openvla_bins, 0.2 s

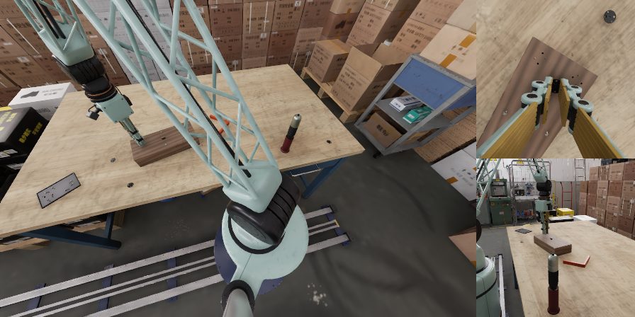R -471 -88 756, 1 57 82, -78 -51 36, 13. Base. Camera 668, 0 -57 -82

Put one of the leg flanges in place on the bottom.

121 126 128 128 97 84 10 128 128 128
